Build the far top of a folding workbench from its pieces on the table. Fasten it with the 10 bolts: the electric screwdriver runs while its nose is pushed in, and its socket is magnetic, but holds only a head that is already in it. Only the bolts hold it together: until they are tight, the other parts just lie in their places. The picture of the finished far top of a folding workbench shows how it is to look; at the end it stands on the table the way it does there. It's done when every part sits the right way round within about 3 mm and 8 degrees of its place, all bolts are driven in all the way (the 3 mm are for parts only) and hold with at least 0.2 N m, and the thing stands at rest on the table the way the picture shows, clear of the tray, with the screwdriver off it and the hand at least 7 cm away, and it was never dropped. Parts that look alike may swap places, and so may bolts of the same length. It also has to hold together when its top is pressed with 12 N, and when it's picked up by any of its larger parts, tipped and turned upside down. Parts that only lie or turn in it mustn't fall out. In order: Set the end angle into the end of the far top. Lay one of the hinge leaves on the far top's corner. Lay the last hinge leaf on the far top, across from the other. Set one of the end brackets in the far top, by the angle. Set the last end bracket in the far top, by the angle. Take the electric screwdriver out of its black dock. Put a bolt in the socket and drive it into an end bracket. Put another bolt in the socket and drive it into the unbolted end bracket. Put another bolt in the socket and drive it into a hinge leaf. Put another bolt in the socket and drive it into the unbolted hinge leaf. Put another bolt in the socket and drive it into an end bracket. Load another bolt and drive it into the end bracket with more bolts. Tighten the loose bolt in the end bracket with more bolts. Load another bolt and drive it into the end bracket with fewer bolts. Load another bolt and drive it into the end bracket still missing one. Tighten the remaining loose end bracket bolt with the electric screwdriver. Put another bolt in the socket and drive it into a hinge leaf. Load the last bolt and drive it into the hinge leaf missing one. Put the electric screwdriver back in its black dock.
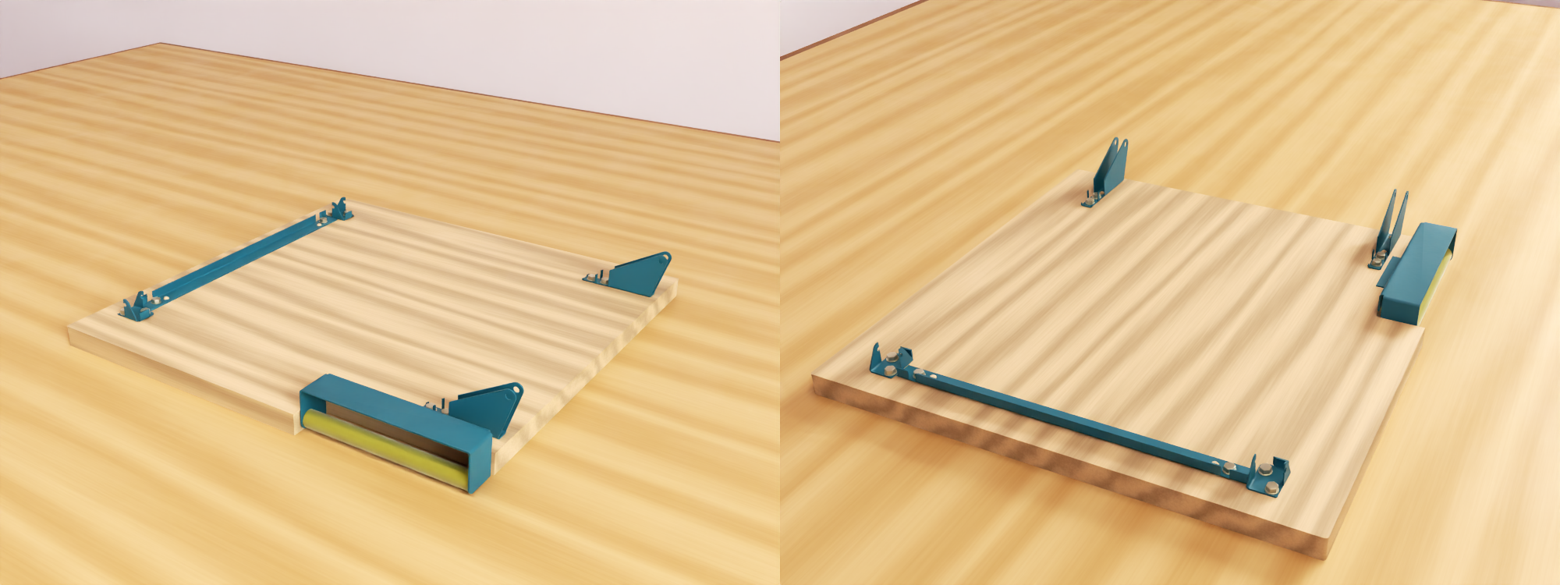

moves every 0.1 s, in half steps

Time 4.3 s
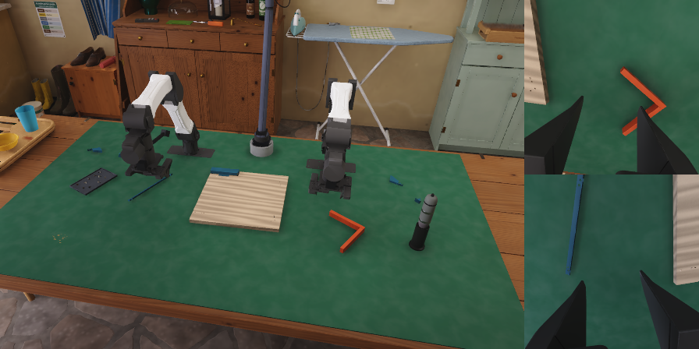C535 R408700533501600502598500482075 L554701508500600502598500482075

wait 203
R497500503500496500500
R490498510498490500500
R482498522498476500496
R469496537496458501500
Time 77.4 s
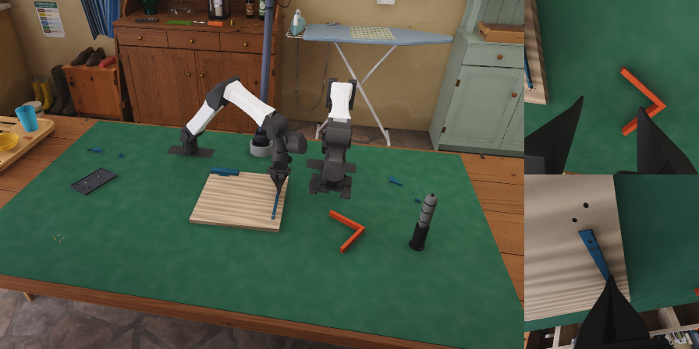C535 R518719536499585448598491484000 L554701508500600502598500482075

R513520505505496515500
R511520502505496515500
R505520505505498513500
R502522508505500511500
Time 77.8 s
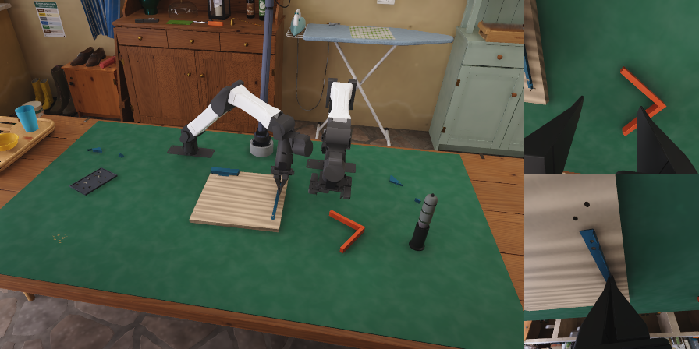C535 R518720536491586449599501485000 L554701508500600502598500482075

R502522510506500507500
hold
hold
R500522510505500503500
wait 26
R502518510
R501504504502500502500
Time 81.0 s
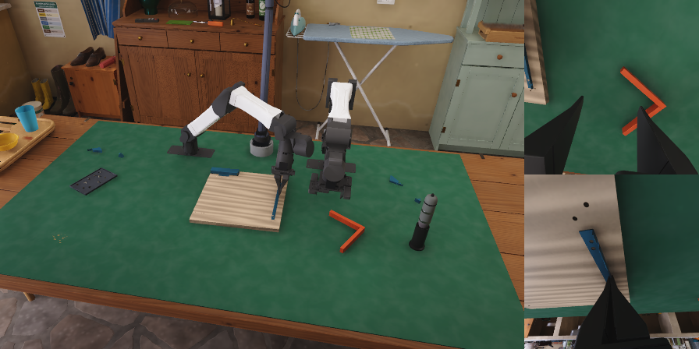C535 R518720536490586449599502484000 L554701508500600502598500482075

R500494500500500498500
R502494498498500492500
R502492500499500486500
R500490502497500478500
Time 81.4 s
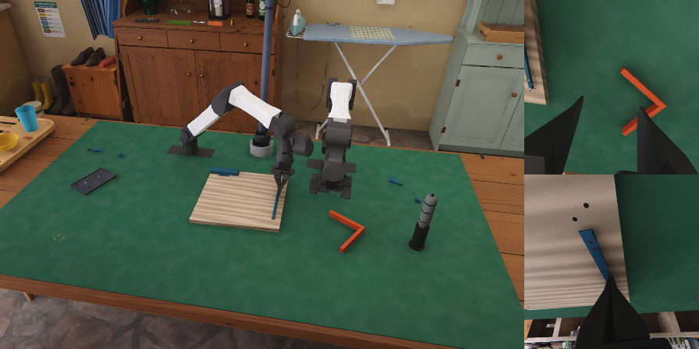C535 R518719536492586449599499484000 L554701508500600502598500482075

R500488502498498474500
R500490502497498476500
R500490502498500482500
hold
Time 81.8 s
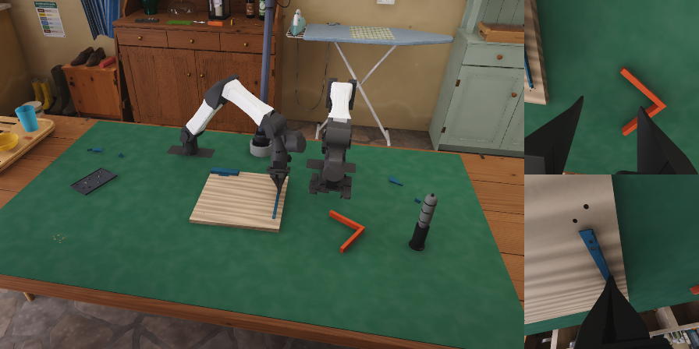C535 R518718536503585448598486484000 L554701508500600502598500482075

hold
hold
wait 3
R500494498499500496500
hold
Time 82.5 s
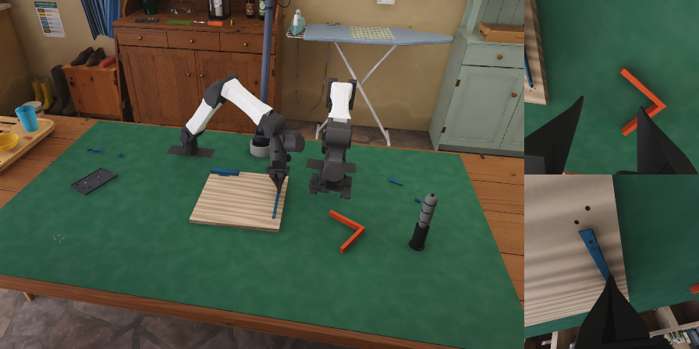C535 R518718536504585448598485484000 L554701508500600502598500482075

R502494498
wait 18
R505494503
R507496505498500498500
R503504503
R503510503500500500500
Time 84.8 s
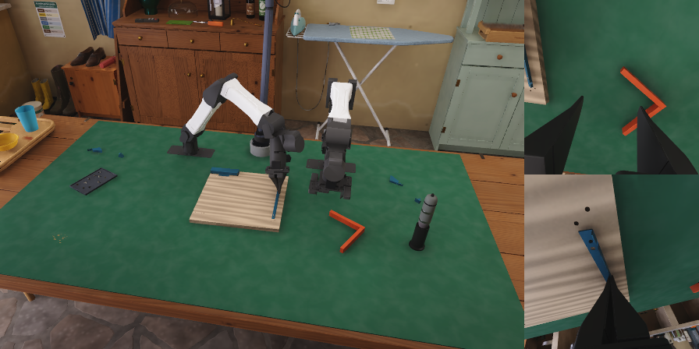C535 R518719537505585447598485484000 L554701508500600502598500482075

R501512504
R503512505
R508512508502498500500
R509512504
R513512503502496498500
R515512501
R509514496
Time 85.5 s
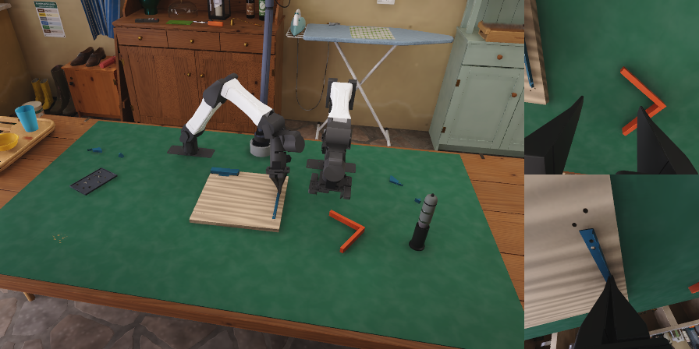C535 R519719537506585448598484485000 L554701508500600502598500482075

R505514495
R511512504
R515514511502500500500
R511516512505502503500
R511516514506502507500
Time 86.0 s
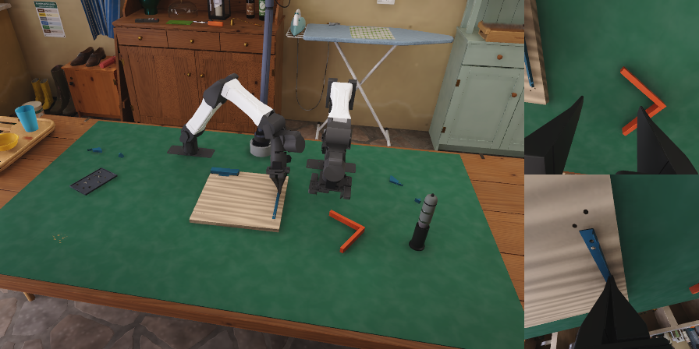C535 R519719537504585448598485485000 L554701508500600502598500482075

R511514512507500513500
R510514508506498517500
R509514502504496520500
R506512499504496518500
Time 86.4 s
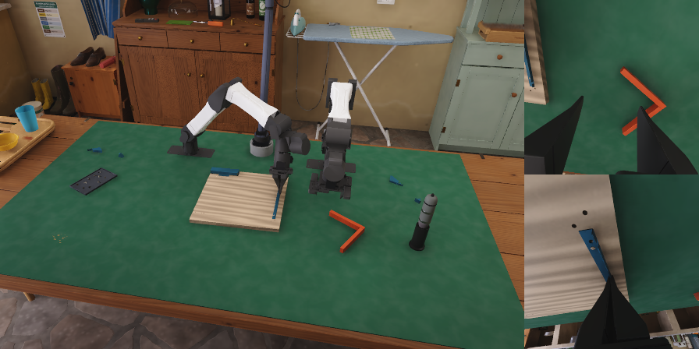C535 R519720537496586449599495484000 L554701508500600502598500482075

R500514502505498515500
R497514505505500511500
R497514507
hold
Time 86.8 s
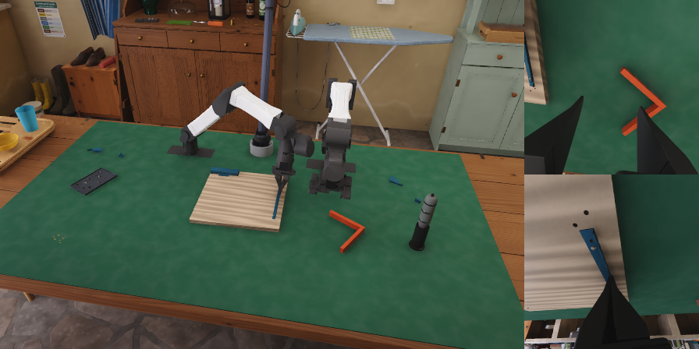C535 R519720537491586450599501485000 L554701508500600502598500482075

R497514507
R497514507503500505500
hold
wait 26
R498506502502500502500
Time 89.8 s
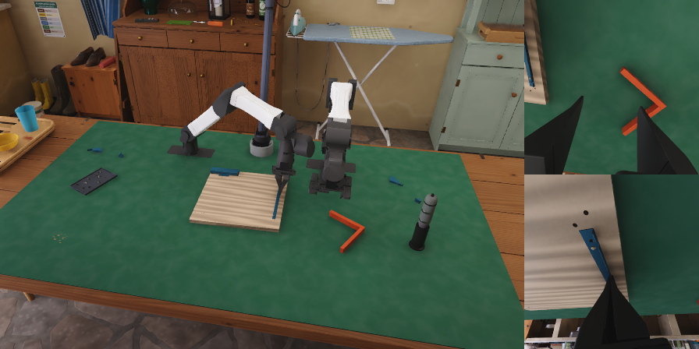C535 R519720537490586450599502484000 L554701508500600502598500482075

R500500500500500500514
R502500502
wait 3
R504500499500500498500
hold
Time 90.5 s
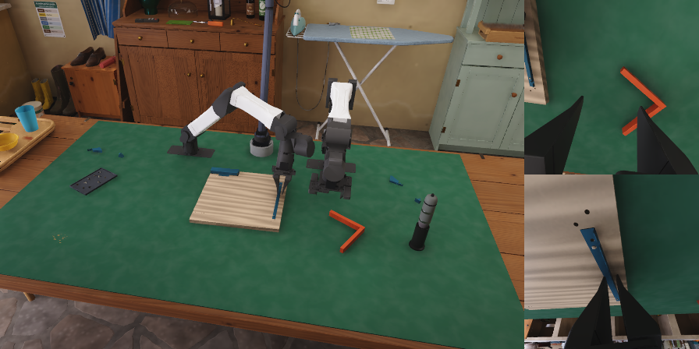C535 R519720537490586450599502484014 L554701508500600502598500482075

hold
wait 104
R502496502 L508500500500496500500
R502492500 L524502499500492500500
R500482498 L551504499500482500500
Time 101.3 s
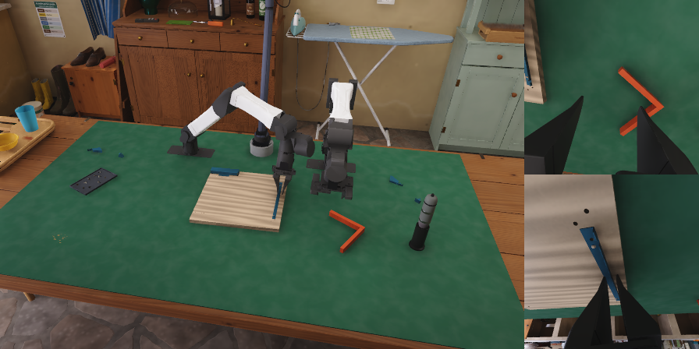C535 R519719536490586450599502484014 L556701508500600503599500485075

R505468503 L584506500500472498500
R502456502502498500500 L608508507498462498500
R492442492502500500500 L618508515498458498500
R479438486502500502503 L620508525500456498497
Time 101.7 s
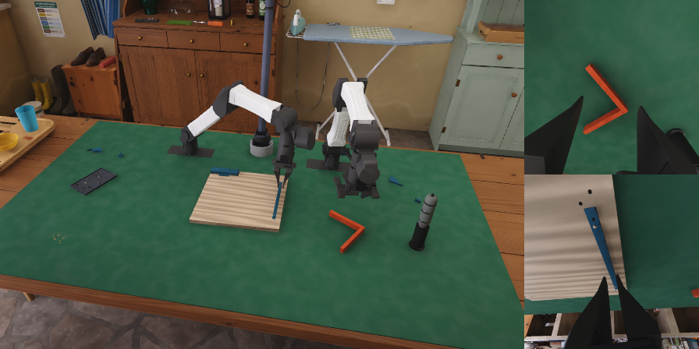C535 R518711536491586450599502485015 L574703509501600502600499507075

R453444473505502503500 L622510533500456498500
R428458462509502504504 L622512543500456500500
R408466453509504502500 L617512550500456500500
R399466450508504500504 L613512557500456500500
